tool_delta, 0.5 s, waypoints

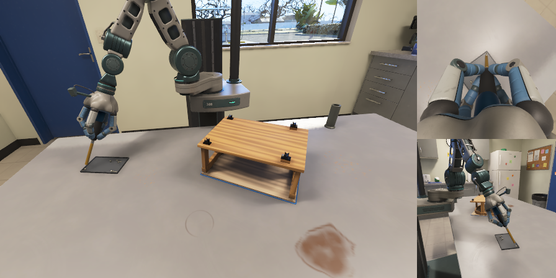R -436 323 612, -35 86 -38, -12 36 93, 18, tips 0 -18 155, 19 0 155, 0 18 155, -19 0 155. Base. Camera 448, -2 51 86, 100 4 0

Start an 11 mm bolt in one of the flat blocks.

R476522501518519501485t500519489i468500478m500468477r535500474 B500500500
